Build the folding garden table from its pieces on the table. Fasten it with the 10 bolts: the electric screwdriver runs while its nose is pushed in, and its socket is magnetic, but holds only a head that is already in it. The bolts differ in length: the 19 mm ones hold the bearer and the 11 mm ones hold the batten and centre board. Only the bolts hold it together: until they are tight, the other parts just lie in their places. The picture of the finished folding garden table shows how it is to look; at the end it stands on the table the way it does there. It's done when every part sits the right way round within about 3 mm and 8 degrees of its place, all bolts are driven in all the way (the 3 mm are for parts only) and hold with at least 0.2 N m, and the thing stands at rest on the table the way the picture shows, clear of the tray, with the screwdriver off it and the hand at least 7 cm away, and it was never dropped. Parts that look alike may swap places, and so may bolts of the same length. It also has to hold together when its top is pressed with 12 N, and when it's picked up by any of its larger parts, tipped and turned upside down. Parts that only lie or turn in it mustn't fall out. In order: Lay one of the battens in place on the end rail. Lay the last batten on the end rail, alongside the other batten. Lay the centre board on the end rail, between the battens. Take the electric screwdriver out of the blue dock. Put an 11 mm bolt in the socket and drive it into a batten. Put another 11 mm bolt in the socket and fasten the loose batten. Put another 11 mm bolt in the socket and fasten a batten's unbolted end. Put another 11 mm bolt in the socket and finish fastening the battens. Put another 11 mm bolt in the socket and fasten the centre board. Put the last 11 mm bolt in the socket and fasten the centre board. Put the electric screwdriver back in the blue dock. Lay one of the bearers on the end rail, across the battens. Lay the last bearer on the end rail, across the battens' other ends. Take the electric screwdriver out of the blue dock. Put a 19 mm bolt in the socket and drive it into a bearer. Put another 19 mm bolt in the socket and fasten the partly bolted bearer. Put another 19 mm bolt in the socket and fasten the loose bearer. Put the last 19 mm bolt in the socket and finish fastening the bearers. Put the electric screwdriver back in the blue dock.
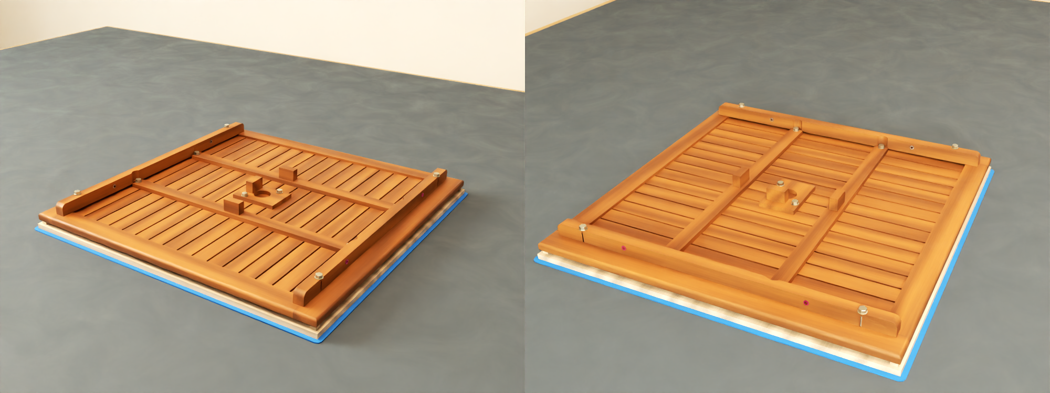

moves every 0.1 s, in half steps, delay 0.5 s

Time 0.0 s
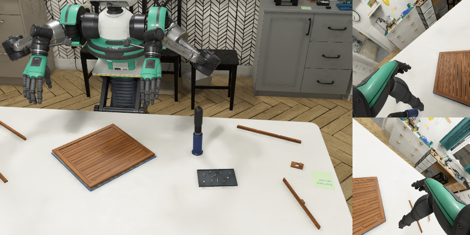C532 R376675574500600500490500401096t515488623i521606624m504606625r487607622l472604602e326664655 L471681582500600500510500599096t515512623i521394624m504394625r487393622l472396602e532679649

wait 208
Ri499500500m500492500r500498500
Ri497500500m500470494r500475500l501490505
Ri495500500m501447474r501445484l504460505
Ri495500500m502450454r502442458l507438483
Rm502471458r502464447l506449456
Rr501489463l503477457
Rl500498477
Rm500500498r501500496l500501494
Rl501500498
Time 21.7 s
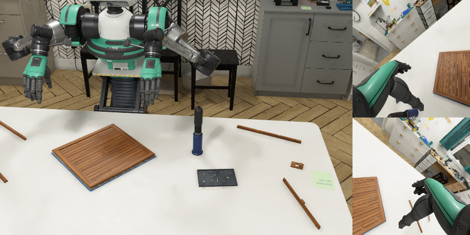C532 R376675574500600500490500401086t515488623i518605624m504572617r488577620l473589609e326664655 L471681582500600500510500599096t515512623i521394624m504394625r487393622l472396602e532679649

Rl501500498
hold
Rl500500498
R503500499499500497500
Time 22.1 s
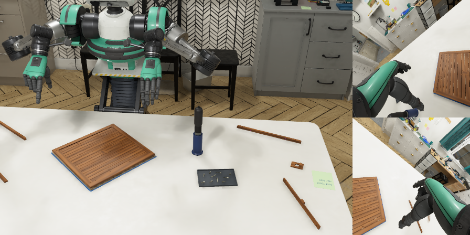C532 R376675574500600500490500401071t515488623i515605624m506543575r489540567l479538564e326664655 L471681582500600500510500599096t515512623i521394624m504394625r487393622l472396602e532679649

R509502497499500494500
R520504494499500487500l500501499
R533506490498502477500
R544508488497502467500e502512501
R556506484497504457500
R566502483498506448500e502518501
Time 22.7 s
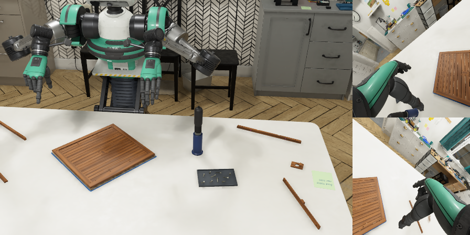C532 R376675574500600500490500401072t515488623i515605624m506544575r490541566l479538560e326664655 L471681582500600500510500599096t515512623i521394624m504394625r487393622l472396602e532679649

R575498484499506440500e502522501
R580492483501508432500
R581482481504512420500e505532503
R579470482510516411500e504534505
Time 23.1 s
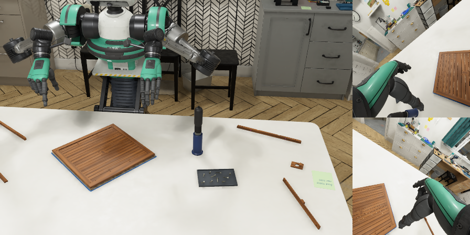C532 R384677572518598498489500401072t515488623i515605624m506544575r490541566l479539559e327666655 L471681582500600500510500599096t515512623i521394624m504394625r487393622l472396602e532679649

R570458481515518403500e505534508
R557446478520518396500e507540507
R539436473525520388500e508542510
R513430468531522382500e510546511
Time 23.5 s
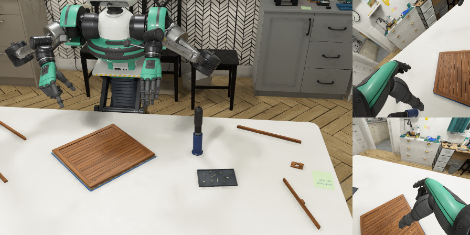C532 R401675568557582497485506401072t515488623i515605624m506544575r490541566l479539559e328670655 L471681582500600500510500599096t515512623i521394624m504394625r487393622l472396602e532679649

R484428461535524375500e510548514
R451436454539524370500e512550515
R419452448540524364500e514552516
R386474441541526362500
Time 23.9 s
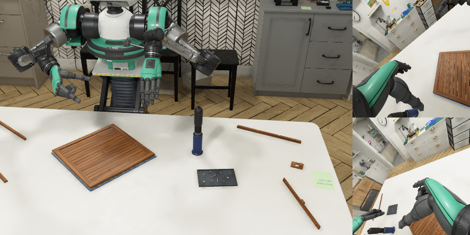C532 R416664564595529494485529405072t515488623i515605624m506544575r490541566l479539559e329677655 L471681582500600500510500599096t515512623i521394624m504394625r487393622l472396602e532679649

R356502440541528360500
R335536446536530359500
R318576454534536360500e525556524
R308618469531540360500e524550525
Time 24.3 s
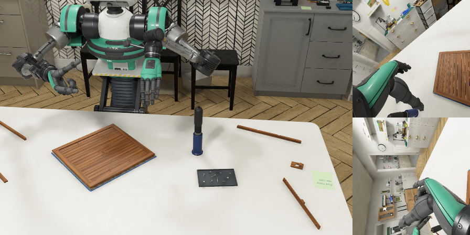C532 R413650556589460479504554416072t515488623i515605624m506544575r490541566l479539559e331686657 L471681582500600500510500599096t515512623i521394624m504394625r487393622l472396602e532679649

R304648490528546361500e517542525
R309676515525552359500e519540526
R320694538521558357500e515534524
R338698562512564356500e510526521
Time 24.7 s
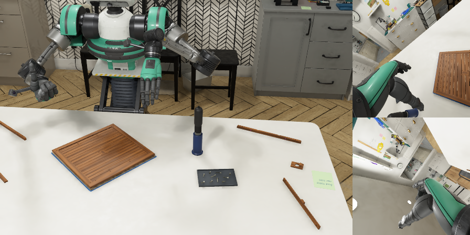C532 R379649542505416447548549427072t515488623i515605624m506544575r490541566l479539559e334695661 L471681582500600500510500599096t515512623i521394624m504394625r487393622l472396602e532679649

R366686575503568359500e504518517
R398654577495568368500e498508511
R428616570489566381500e492498505
R451582561486562393500e489492502
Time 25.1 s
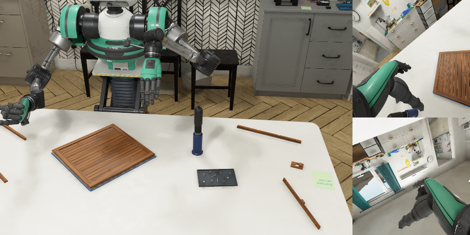C532 R342676540431454444556517419072t515488623i515605624m506544575r490541566l479539559e338705666 L471681582500600500510500599096t515512623i521394624m504394625r487393622l472396602e532679649

R468556549483558405500e486490500
R481536537484552418500e484488499
R490522530486548429500e487488499
R496510524487542439500e488488500
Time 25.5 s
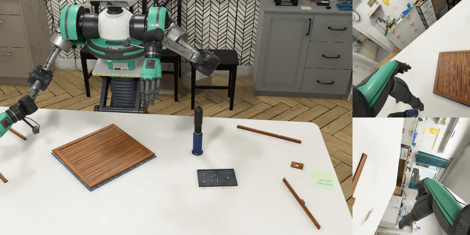C532 R313715555410540481514483402072t515488623i515605624m506544575r490541566l479539559e339708671 L471681582500600500510500599096t515512623i521394624m504394625r487393622l472396602e532679649

R500502519489536450500e488490500
R500498514491530459500
R501498510495524468500e494494498
R503498507496516476500
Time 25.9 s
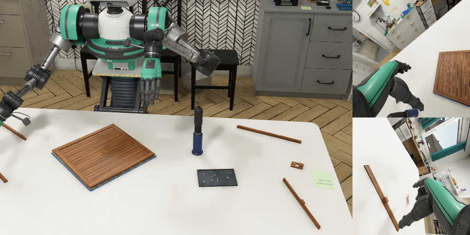C532 R307732567458591502457482412072t515488623i515605624m506544575r490541566l479539559e336707671 L471681582500600500510500599096t515512623i521394624m504394625r487393622l472396602e532679649

R500498504497510486500
R501498503
hold
hold
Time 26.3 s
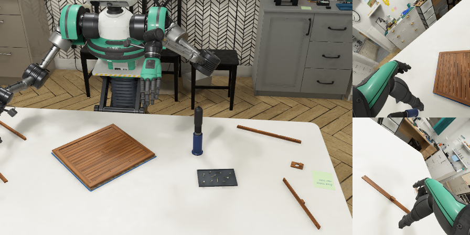C532 R309733570492600501433495426072t515488623i515605624m506544575r490541566l479539559e334705671 L471681582500600500510500599096t515512623i521394624m504394625r487393622l472396602e532679649

hold
hold
hold
hold
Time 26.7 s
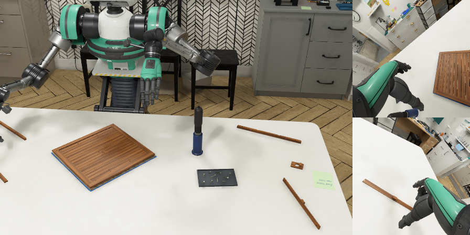C532 R309733571500600500428500430072t515488623i515605624m506544575r490541566l479539559e333705671 L471681582500600500510500599096t515512623i521394624m504394625r487393622l472396602e532679649

hold
R500500500t500501501i500494502
R500506500t500507502i500487502
R502514501t500512501i500484498
R502526501t500512501i500488496
R499536502t500509499i500491489
R497544501t500508495i501489485
R499544502t500510488i501490487
R500534500t501511483i502491493
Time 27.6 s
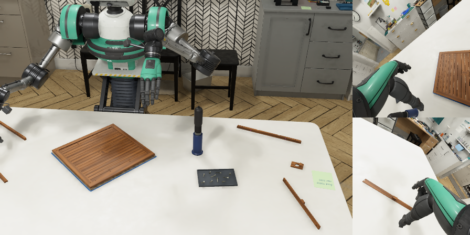C532 R309733571500600500428500430066t515490624i515599626m506544575r490541566l479539559e333705671 L471681582500600500510500599096t515512623i521394624m504394625r487393622l472396602e532679649

R501522498t501510487i501491499
R501510498t501511493i501495500
Rt501511498i500495500
Rt501509500i500498500
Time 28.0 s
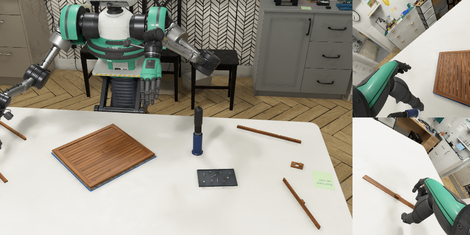C532 R309741571500600500428500430039t515506622i516578611m506544575r490541566l479539559e334707672 L471681582500600500510500599096t515512623i521394624m504394625r487393622l472396602e532679649

Rt500501499i501495498m500500499r500500499l500500499
R500500500t500506497i502488495m500500497r500500497l500500498
Rt501516493i504481490m500500497l501500497
Rt502520491i504481490m500500497r499500497
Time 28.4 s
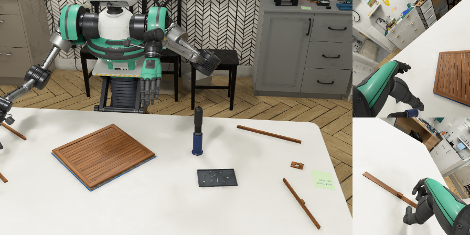C532 R309745571500600500428500430021t517520607i517569608m506544575r490541566l479539559e335708673 L471681582500600500510500599096t515512623i521394624m504394625r487393622l472396602e532679649

Rt502513495i501492497m500500497r499500497l501501497
Rt499491505i497514507m500500503r500500502l500500502
Rt499490505i497514507r500501503l500500504
hold
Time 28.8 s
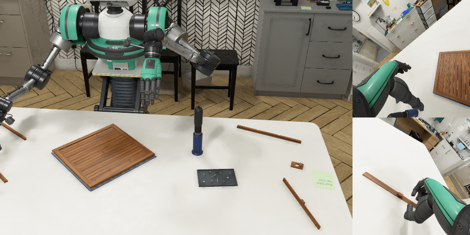C532 R309745571500600500428500430008t517528605i519560604m506543572r491541564l479539558e335708673 L471681582500600500510500599096t515512623i521394624m504394625r487393622l472396602e532679649

Rr500500502
hold
Rr500499501
hold
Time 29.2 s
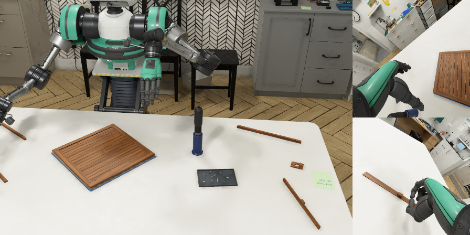C532 R309745571500600500428500430000t518536604i520558605m506543572r490540563l479539557e335708673 L471681582500600500510500599096t515512623i521394624m504394625r487393622l472396602e532679649

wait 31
R501502498
R502506494
R505514484
R506522476
R507528474
R505530477500500500500
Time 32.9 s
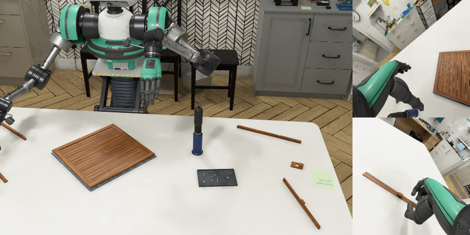C532 R309745571500600500428500430010t517529606i518565608m506544574r490540566l479539560e335708673 L471681582500600500510500599096t515512623i521394624m504394625r487393622l472396602e532679649

R503526485
R502524494
R501520498
R502514501
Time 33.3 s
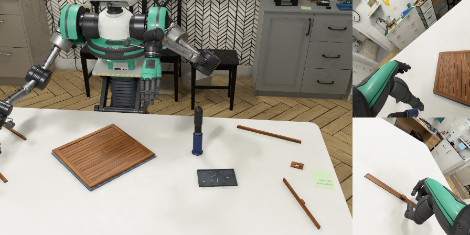C532 R310749567500600500428500430010t517529606i518565608m506544574r490540566l479539560e337707670 L471681582500600500510500599096t515512623i521394624m504394625r487393622l472396602e532679649

R500506500
hold
hold
hold
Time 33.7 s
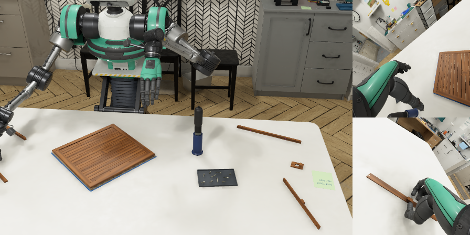C532 R311754564500600500428501430010t517529606i518565608m506544574r490540566l479539560e340706667 L471681582500600500510500599096t515512623i521394624m504394625r487393622l472396602e532679649

Rt500505500i500495500
hold
Ri500495500
Ri501495500
Rt500501500i500495500
Rt500502500i500499500
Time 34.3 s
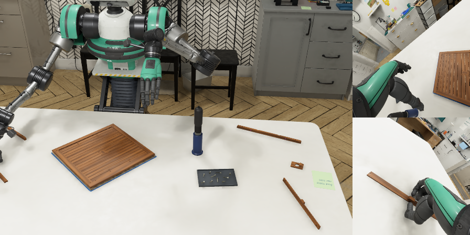C532 R311756564500600500428500430010t517529606i518565608m506544574r490540566l479539560e340706667 L471681582500600500510500599096t515512623i521394624m504394625r487393622l472396602e532679649

Rt500500499i500499499l500500499
Rt501502498i501497498m500500498r500500498l500500498
Rm500500497r500500497l500500497
Rt501503498i501495498m500500497r500500497
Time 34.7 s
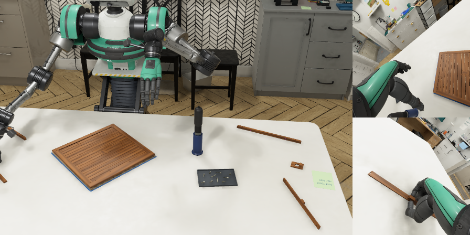C532 R311756564500600500428500430002t517534607i518559608m506543574r490540566l479539560e340706667 L471681582500600500510500599096t515512623i521394624m504394625r487393622l472396602e532679649

Rt500504498m500500497r500500497l501500498
Rt501505498i501494498m500500497r500500497l501501498
Rm500500497r500500497l501501498
Rm500500497r500500497l500500498
Rm500500497r500500497l500500498
R500500500m500500497l500500498
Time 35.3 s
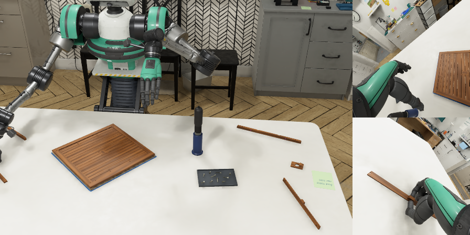C532 R311756564500600500428500430002t518534606i519558608m506544571r490540564l479540557e340706667 L471681582500600500510500599096t515512623i521394624m504394625r487393622l472396602e532679649

R502492501m500500497r500501498l500501498
R500482500l500501498
R497464501t500505497m500501498r500501499
R491448503r499501499l500501499e482488502
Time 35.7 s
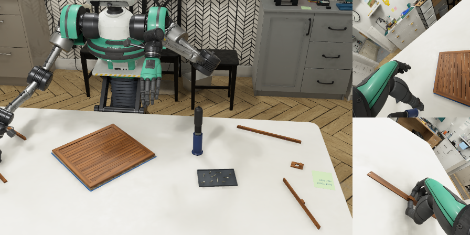C532 R311755564500600500428500430002t518534606i519558608m506544567r490540560l479540554e340706667 L471681582500600500510500599096t515512623i521394624m504394625r487393622l472396602e532679649

R480442513501502498500m500501499
R464442522r500501499
R447446530501502498500i500494497r500502499
R434452536501502498500
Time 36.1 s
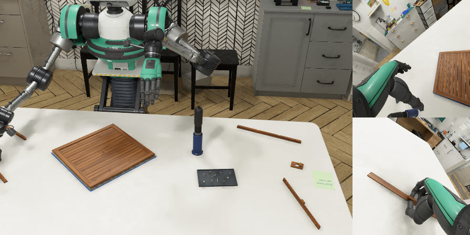C532 R311754564500600500428500430002t518533607i519558608m506544564r490541557l478541552e340706667 L471681582500600500510500599096t515512623i521394624m504394625r487393622l472396602e532679649

R431458541501504498500
R431462544
R435470546499502502500
R440480545i501494496
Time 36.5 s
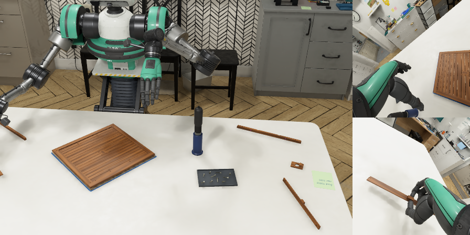C532 R306742567501600500428501431003t518534606i519558608m506545563r490542556l478542551e336704668 L471681582500600500510500599096t515512623i521394624m504394625r487393622l472396602e532679649

R454488534
R470492521
R486498510t500505498
hold
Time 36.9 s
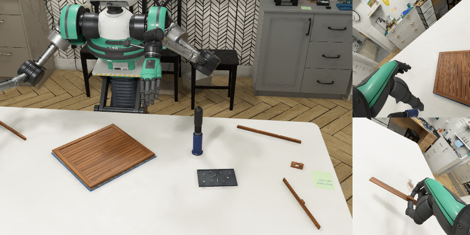C532 R294735574501600501426502432003t518534606i518558609m506545563r490543556l478542551e328702673 L471681582500600500510500599096t515512623i521394624m504394625r487393622l472396602e532679649

hold
R500498500
hold
Rt500506497
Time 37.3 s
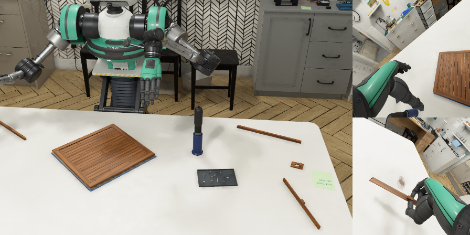C532 R284732582501600500426501433003t518534606i518558608m506545563r490543556l478542551e324701678 L471681582500600500510500599096t515512623i521394624m504394625r487393622l472396602e532679649

hold
hold
B495500500
B489500500
Ri501495498 B487500500
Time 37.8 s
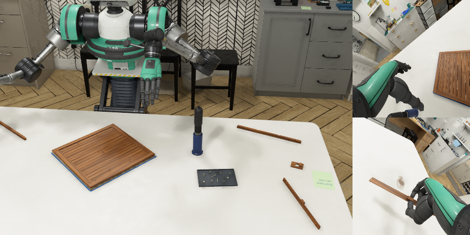C532 R283732582501600500426501433003t517533607i518557608m506545563r490543556l478542551e324701679 L471681582500600500510500599096t515512623i521394624m504394625r487393622l472396602e532679649

B493501500
B498505500
R500506493502500501500i501495497 B501512500
B501520500
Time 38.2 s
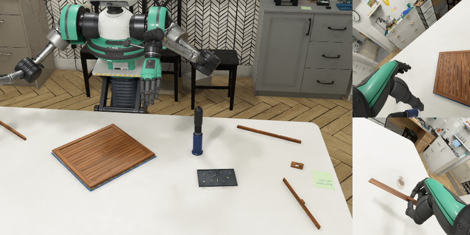C532 R283732582501600501426501433003t517533607i518557608m506545563r490543556l478542551e324701679 L471681582500600500510500599096t515512623i521394624m504394625r487393622l472396602e532679650

B501527500
B500534500
B500541500
B500548500
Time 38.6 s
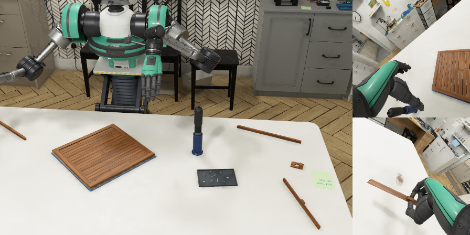C532 R284731586501600500426501433003t517533607i519557608m506545563r490543556l478542551e325701683 L472680587500600499510501599096t515512623i521394624m504394625r487393622l472396602e533679653

B500553500
B500558501
Rt501506497 L503498502 B500562501
B501566500
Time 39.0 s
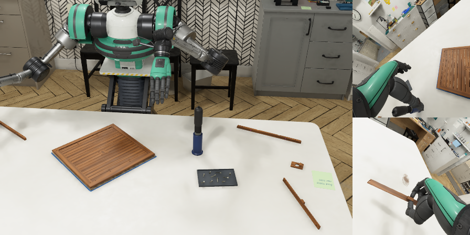C532 R292732584500600501426501433003t517533607i519557608m506545563r490543556l478542551e335701681 L480681585500600500510500599096t515512623i521394624m504394625r487393622l472396602e543679651

B501569500
B501571500
B500572501
B500573500
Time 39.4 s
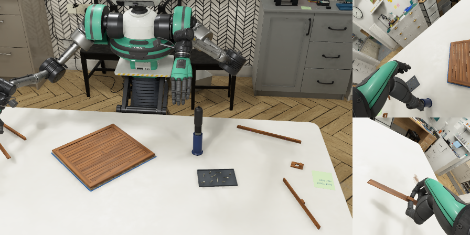C532 R315732582500600501426501433003t517533607i519557608m506545563r490543556l478542551e355701679 L503681583500600500510500600096t515512623i521394624m504394625r487393622l472396602e564679649

B500573501
B500571500
B501569501
B501566500
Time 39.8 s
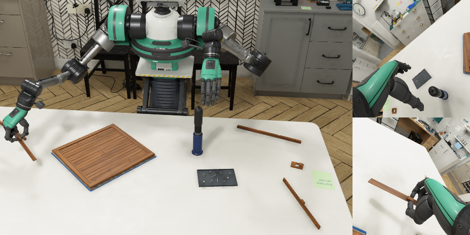C532 R342732579500600501426501433003t517533607i519557608m506545563r490543556l478542551e383701676 L530681580500600500510500600096t515512623i521394624m504394625r487393622l472396602e591679646

B501563500
Ri501495498 B500558500
B500553501
B500547501
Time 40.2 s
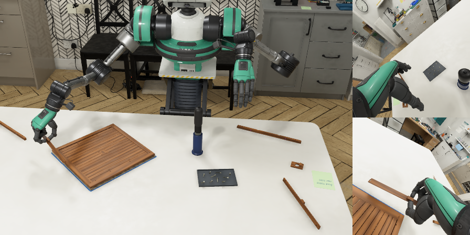C532 R372732576500600501426501432003t517533607i519557608m506545563r490543556l478542551e411701673 L559681577500600500510500600096t515512623i521394624m504394625r487393622l472396602e620679644

B500542500
B500535500
B500528500
B500520500
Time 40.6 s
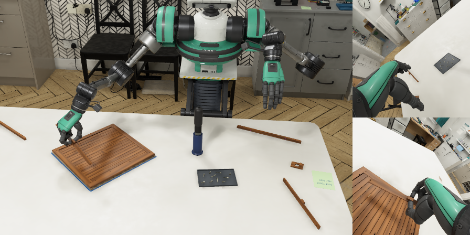C532 R394732573500600501426501432003t517533607i519557608m506545563r490543556l478542551e437701670 L582681574500600500510500600096t515512623i521394624m504394625r487393622l472396602e645679641

B500513500
hold
hold
hold
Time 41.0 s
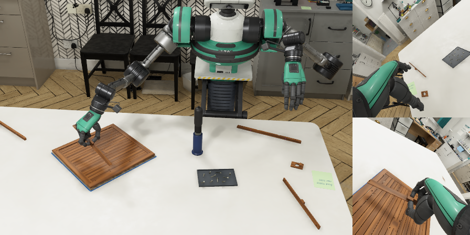C532 R415732571500600501426501432003t517533607i519557608m506545563r490543556l478542551e454701668 L602681572500600500510500600096t515512623i521394624m504394625r487393622l472396602e662679639

hold
hold
hold
hold
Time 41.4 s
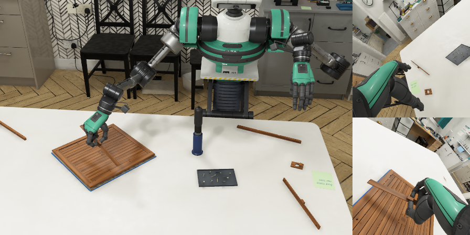C532 R421732570500600501426500432003t517533607i519557608m506545563r490543556l478542551e460701667 L608681572500600500510500600096t515512623i521394624m504394625r487393622l472396602e668679639

hold
hold
hold
hold
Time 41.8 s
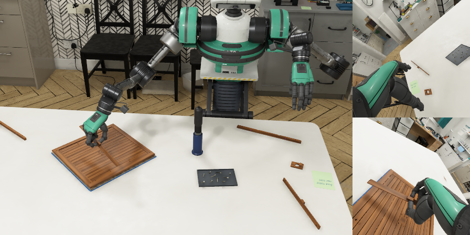C532 R420732570500600501426501432003t517533607i519557608m506545563r490543556l478542551e460701667 L608681572500600500510500600096t515512623i521394624m504394625r487393622l472396602e668679639

hold
hold
hold
hold
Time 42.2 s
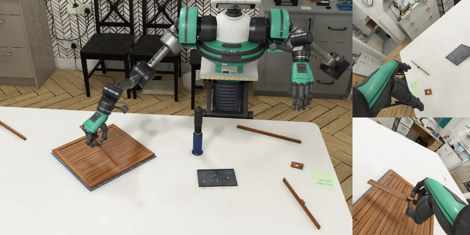C532 R420732570500600501426501432003t517533607i519557608m506545563r490543556l478542551e460701667 L608681572500600500510500600096t515512623i521394624m504394625r487393622l472396602e668679639

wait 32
Lm500501500
Li498500500m500515500r500508501l500501501
Li496500500m500547485r500538496l502520507
Li495500500m501555465r502563471l505552498
Lm502540454r502552451l507562471
Li498500500m502516465r502525452l505540452
Rt501506497 Lr501504474l502512464
Ll500499483
hold
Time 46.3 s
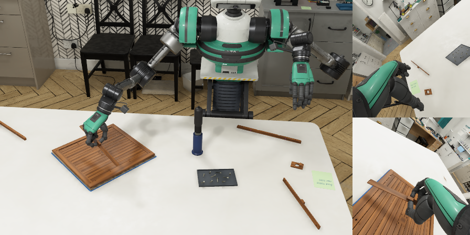C532 R420732570500600501426501432003t517533607i519557608m506545563r490543556l478542551e460701667 L608681572500600500510500600085t515512623i518395624m504429618r487420621l473409608e668679639

Lr500500498
Ll500500499
Lr500500499
hold
